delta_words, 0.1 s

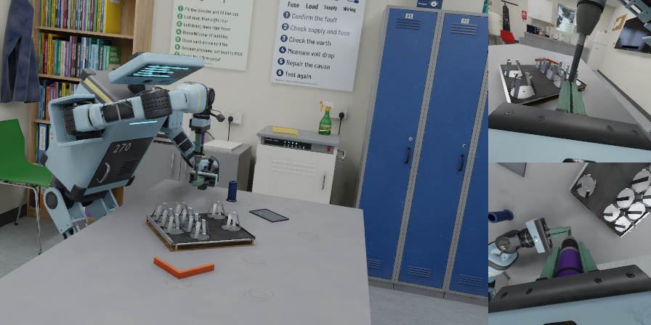R -139 379 2091, 1 100 0, -21 1 -98, 33. L -140 527 2098, -24 0 -97, -97 0 24, 2. Base. Camera 649, 2 20 98, 99 -11 0

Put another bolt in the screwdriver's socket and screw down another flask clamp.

R up 1 near 3 ccw 2 close 33 L right 0 close 2
